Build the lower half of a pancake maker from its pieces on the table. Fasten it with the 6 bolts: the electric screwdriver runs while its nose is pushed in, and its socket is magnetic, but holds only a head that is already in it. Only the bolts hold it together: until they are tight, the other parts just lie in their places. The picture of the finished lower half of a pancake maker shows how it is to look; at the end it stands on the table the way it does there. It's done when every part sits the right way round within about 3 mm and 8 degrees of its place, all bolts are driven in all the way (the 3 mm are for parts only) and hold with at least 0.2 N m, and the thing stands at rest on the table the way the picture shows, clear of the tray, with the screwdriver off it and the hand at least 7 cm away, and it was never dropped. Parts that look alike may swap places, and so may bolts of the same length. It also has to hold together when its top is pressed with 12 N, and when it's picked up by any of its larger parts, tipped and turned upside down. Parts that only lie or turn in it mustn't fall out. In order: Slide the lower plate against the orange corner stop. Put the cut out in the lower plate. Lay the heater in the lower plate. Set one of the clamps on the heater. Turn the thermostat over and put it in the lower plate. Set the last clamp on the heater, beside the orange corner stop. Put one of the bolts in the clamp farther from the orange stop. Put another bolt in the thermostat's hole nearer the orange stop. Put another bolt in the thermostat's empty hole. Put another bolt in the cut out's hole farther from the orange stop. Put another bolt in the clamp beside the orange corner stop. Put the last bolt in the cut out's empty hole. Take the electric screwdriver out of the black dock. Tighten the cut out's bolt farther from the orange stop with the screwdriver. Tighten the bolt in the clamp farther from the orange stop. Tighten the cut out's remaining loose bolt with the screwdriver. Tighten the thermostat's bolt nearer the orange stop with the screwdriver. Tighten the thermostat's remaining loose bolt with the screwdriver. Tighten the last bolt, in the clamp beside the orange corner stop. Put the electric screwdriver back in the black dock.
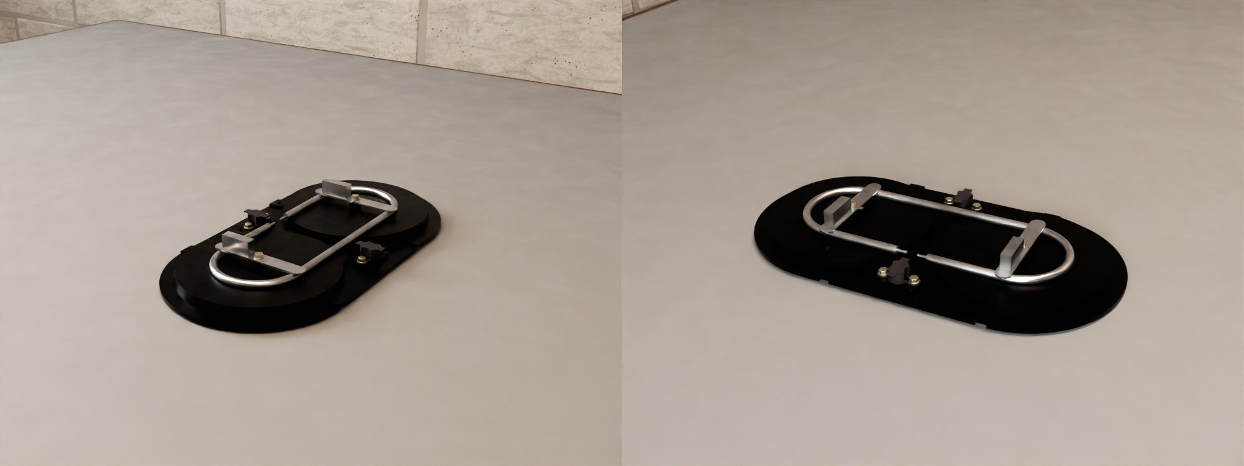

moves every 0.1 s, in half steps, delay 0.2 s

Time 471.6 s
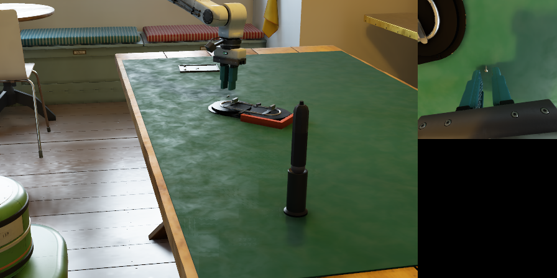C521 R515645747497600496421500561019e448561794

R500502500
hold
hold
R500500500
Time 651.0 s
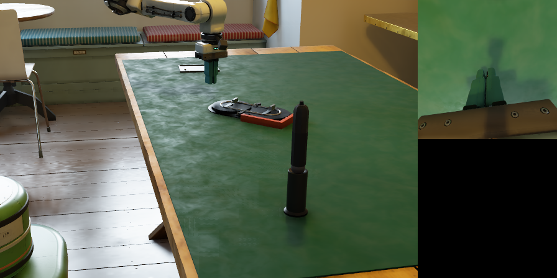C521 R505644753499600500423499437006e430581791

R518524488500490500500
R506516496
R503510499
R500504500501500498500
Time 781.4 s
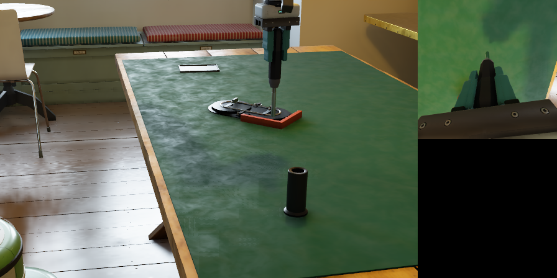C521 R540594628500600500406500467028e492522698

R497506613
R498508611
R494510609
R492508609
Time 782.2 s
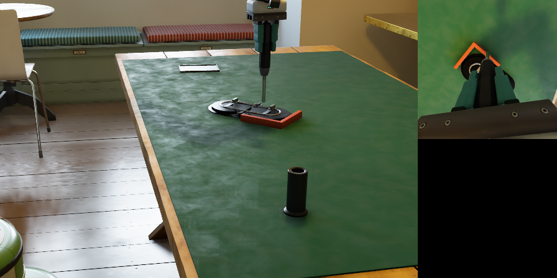C521 R537598676500600500406500467028e465519721

R493520590
R496522588
R494522588
R494524586
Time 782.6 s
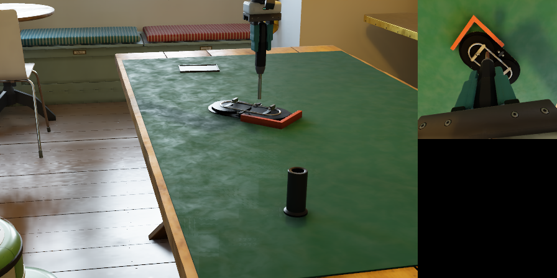C521 R536602693500600500406500467028e459519724

R495522580
R498520566
R499512547
R499504530
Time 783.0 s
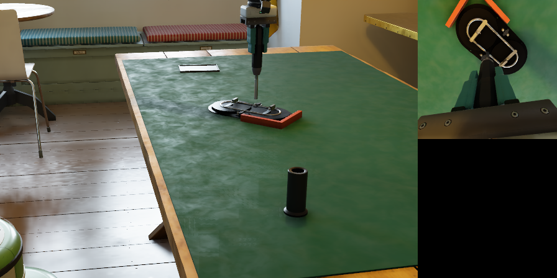C521 R534608712500600500406500467028e454520726

R499498514
R498498506
hold
hold
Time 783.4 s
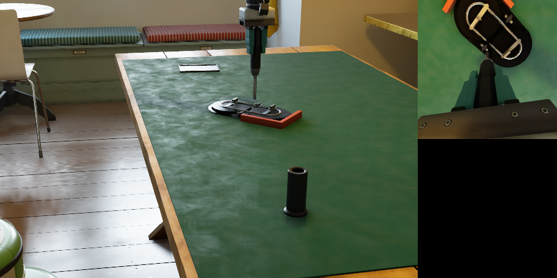C521 R534609718500600500406500467028e454520726

hold
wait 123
R497498501499504497500
R492500505495514492500
R483504511489526485500
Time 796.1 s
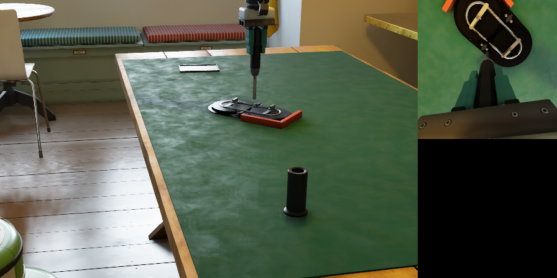C521 R534609718501600500405500468028e453520726

R477510521481540478500e432522514
R476512527477544476500
R481512527479538481500
R491510518485526488500
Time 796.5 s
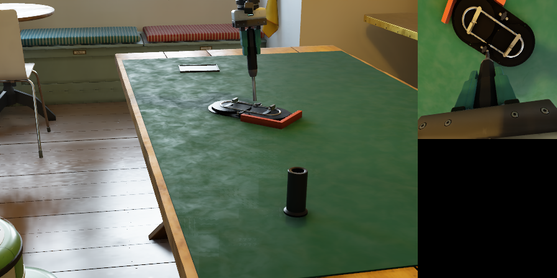C521 R530611722513598486401512491028e442524729

R497508507492514493500
R499504504
hold
hold
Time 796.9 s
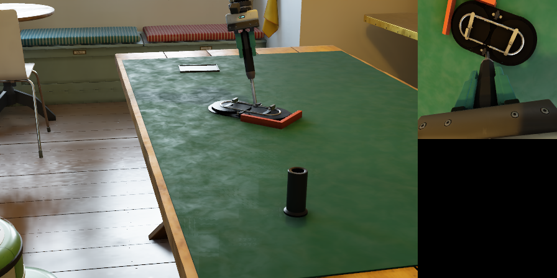C521 R529613724517596478402518502028e439526729

R501498498501500503500
R502498494503500503500
R505498493
R505498491505500504500
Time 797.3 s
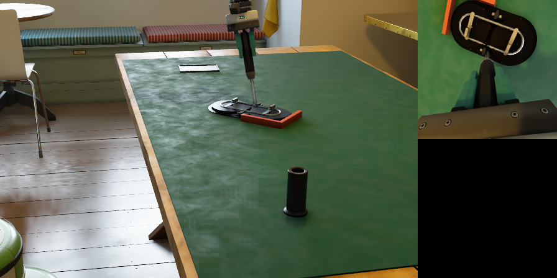C521 R529614724516596478401517502028e439526729

R509496488510500508500
R511496483513500510500
R512496481513500510500
R512498481513500511500
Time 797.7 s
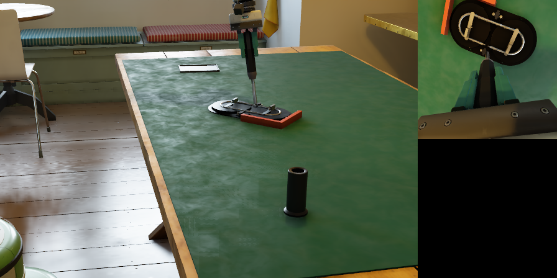C521 R531613722511598484401512503028e444524728

R514498482513500511500
R514498482513500511500
R514498482513500510500
R510498485510500508500
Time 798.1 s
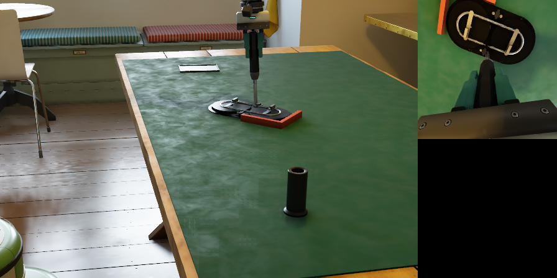C521 R533612718505600493400505504028e450522727

R505498493505500504500
R503498499
hold
hold
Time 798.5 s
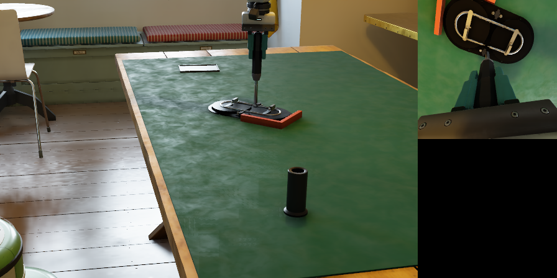C521 R535613716500600499400500504028e456520725

hold
hold
hold
hold
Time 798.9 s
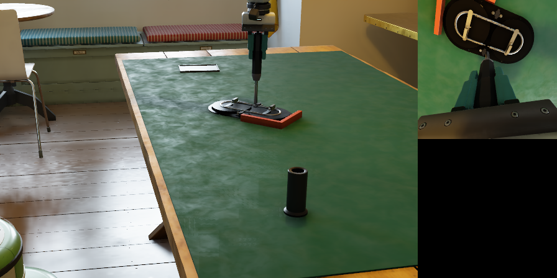C521 R535613716499600499400499504028e457520725

R500500500
R500504500
R500508500
R500510500
R498508499
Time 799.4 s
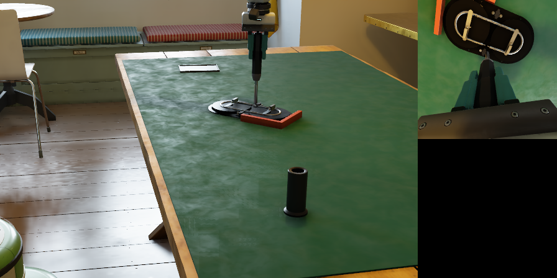C521 R535613716499600499400499504028e457520725

R498508499
hold
hold
hold
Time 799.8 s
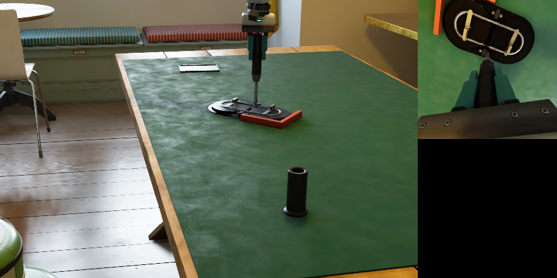C521 R535614716500600499400500504028e457521725

hold
hold
hold
R501512498
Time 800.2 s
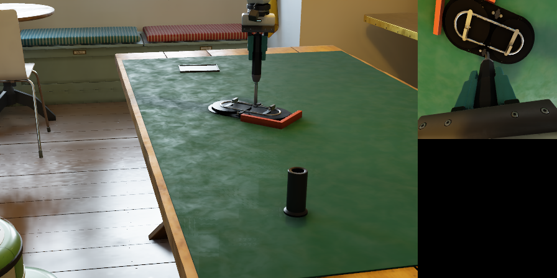C521 R535614716500600499400500504028e457521725

R501520498
R501522498
R498526499
R498530499
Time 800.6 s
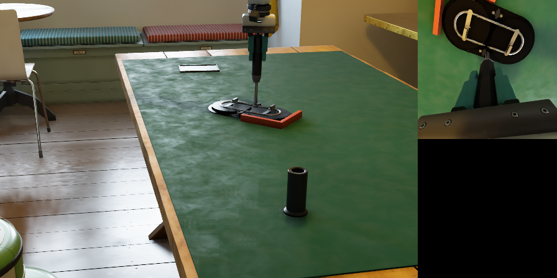C521 R535614716499600499400499504028e458521724

R498532499
R497532497
R497534497
hold
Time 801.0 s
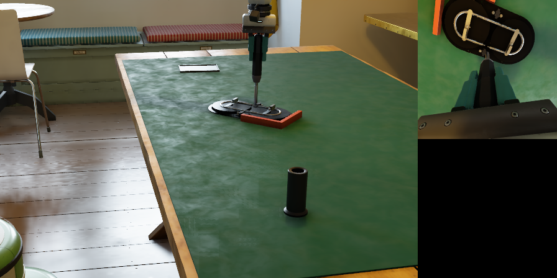C521 R535614717498600499400499504028e458521724

hold
hold
hold
hold
